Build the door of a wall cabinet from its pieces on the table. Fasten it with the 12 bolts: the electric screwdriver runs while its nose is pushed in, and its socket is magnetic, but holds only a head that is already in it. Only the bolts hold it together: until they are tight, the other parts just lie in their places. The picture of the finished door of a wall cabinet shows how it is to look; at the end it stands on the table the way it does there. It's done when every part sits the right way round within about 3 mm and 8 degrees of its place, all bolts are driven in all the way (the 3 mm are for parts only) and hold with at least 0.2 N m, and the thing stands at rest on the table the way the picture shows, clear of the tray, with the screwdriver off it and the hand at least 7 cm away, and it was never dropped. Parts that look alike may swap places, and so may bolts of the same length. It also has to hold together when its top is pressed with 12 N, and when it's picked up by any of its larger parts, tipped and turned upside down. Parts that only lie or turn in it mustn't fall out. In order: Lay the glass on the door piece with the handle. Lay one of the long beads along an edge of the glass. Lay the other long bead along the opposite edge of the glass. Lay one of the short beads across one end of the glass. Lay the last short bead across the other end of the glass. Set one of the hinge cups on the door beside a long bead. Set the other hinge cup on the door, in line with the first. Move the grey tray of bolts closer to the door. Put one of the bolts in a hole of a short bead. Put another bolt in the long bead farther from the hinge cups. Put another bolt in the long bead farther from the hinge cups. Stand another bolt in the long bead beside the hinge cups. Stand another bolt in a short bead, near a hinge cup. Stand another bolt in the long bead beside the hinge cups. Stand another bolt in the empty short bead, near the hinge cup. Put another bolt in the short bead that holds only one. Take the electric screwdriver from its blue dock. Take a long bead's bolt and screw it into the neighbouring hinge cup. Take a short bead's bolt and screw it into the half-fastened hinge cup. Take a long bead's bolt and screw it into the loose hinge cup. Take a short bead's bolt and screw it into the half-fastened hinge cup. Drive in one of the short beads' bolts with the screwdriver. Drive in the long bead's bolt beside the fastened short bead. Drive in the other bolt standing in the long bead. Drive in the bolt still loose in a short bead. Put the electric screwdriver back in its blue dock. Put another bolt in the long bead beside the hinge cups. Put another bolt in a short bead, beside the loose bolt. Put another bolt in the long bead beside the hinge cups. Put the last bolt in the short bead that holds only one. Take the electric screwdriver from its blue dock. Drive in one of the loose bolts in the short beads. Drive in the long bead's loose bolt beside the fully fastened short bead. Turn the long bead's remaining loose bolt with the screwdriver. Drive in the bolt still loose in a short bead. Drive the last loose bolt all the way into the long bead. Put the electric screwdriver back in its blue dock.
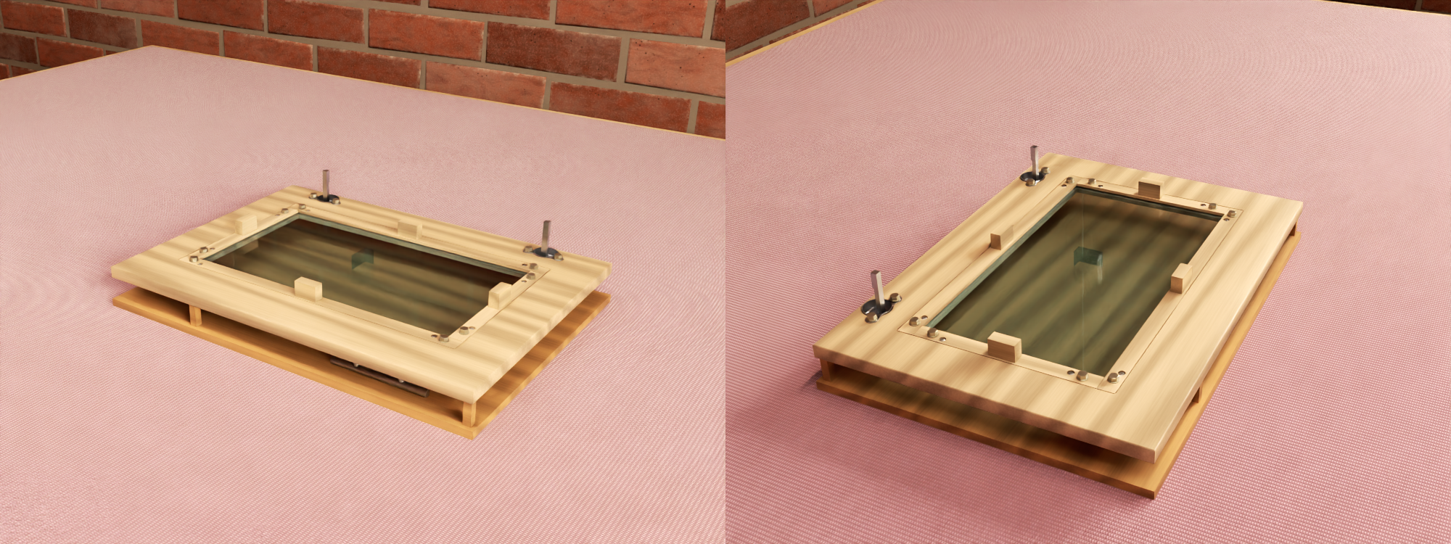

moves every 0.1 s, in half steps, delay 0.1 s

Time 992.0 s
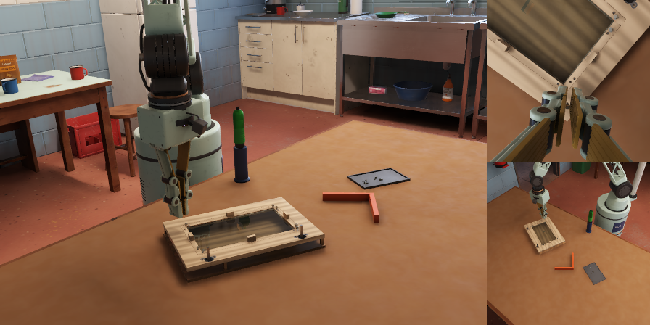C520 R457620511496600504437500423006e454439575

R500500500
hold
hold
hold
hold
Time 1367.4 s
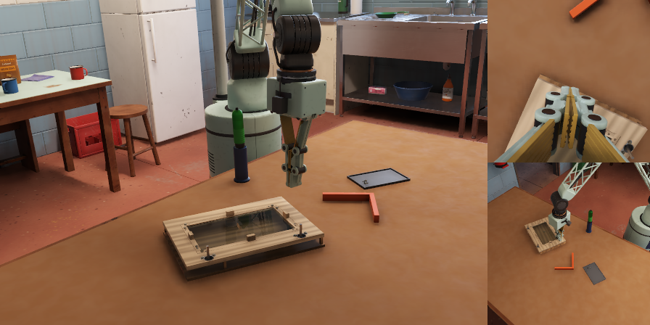C520 R529617538496600497560500420000e519447622

R572512562503526497500
R571514565501526498500
R568514568501526498500
R567514566503524497500
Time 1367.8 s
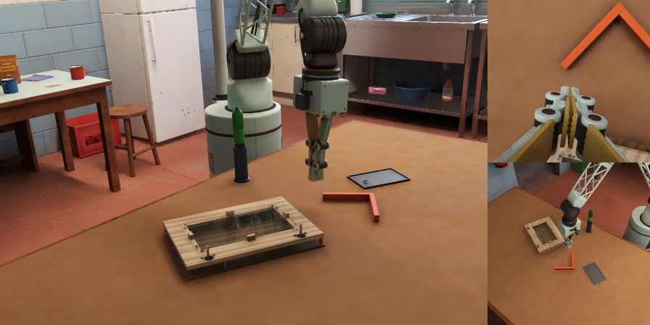C520 R542619550495600497545499411000e526445627

R565514560504524499500
R567516559502524499500
R569522565501526498500
R572526569501526498500
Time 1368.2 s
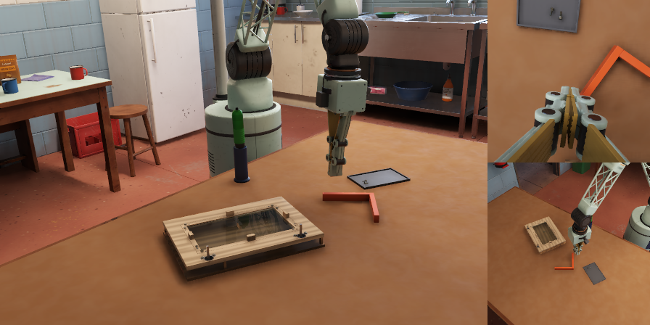C520 R557623564494600498527499404000e536444632

R574526568501524498500
R564526563504522499500
R548524551503518497500
R528524531503510497500
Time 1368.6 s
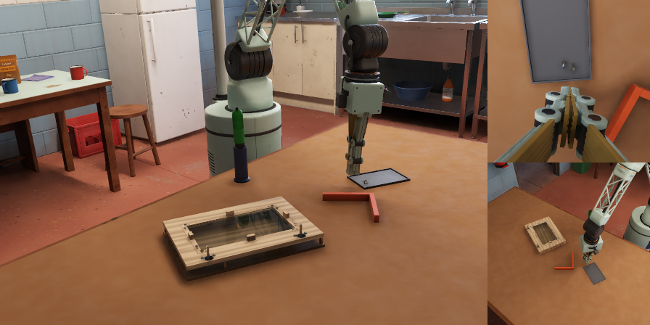C520 R571628578493600498510499400000e547444636

R512518513501504498500
R504512501501502498500
R500504500
hold
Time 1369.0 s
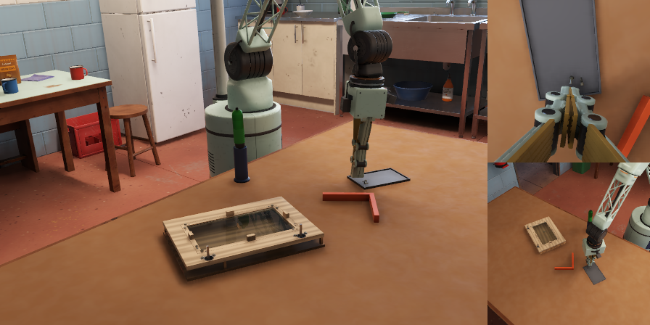C520 R574632581493600499506499400000e551446635

hold
hold
hold
hold
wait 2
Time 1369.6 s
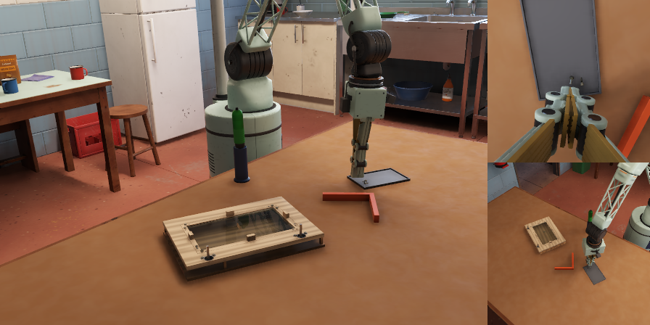C520 R574632581494600499506500400000e550446635

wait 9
R504502501
R509502502
R515504500
R516504499
R514506498
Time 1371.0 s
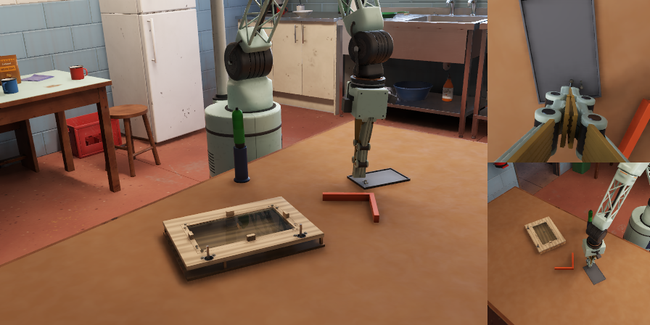C520 R575632581494600499506500400000e551447635

R508506500
R502506499
R500506500
R498506501
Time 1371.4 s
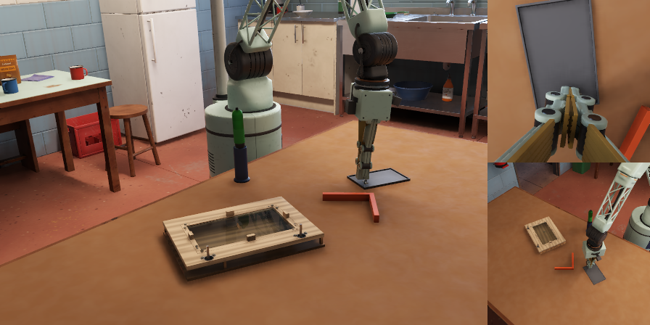C520 R577633581494600499506500400000e553448634

R501506502
R500504500
R502504499
hold
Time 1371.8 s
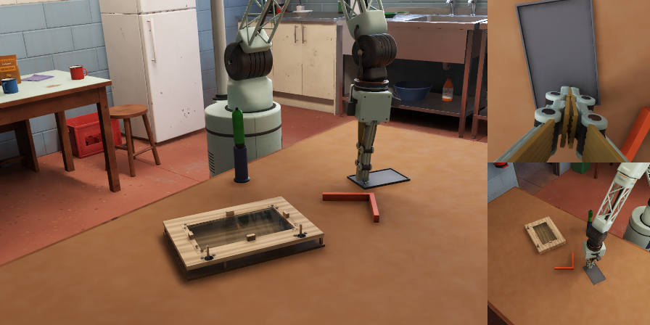C520 R577634581494600499506500400000e553448634

R500504500
hold
hold
hold
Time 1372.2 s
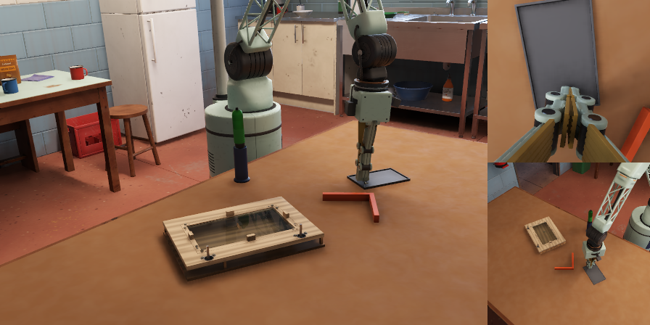C520 R577634581494600499506500400000e553448634

hold
hold
R502504499
R506504500
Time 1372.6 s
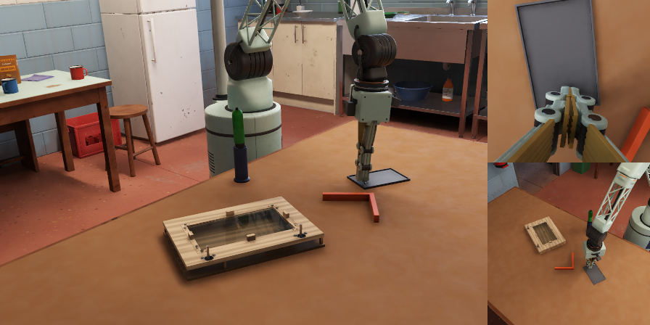C520 R577634581494600499506500400000e553448634

R508502500
R506502500
R504500501
hold
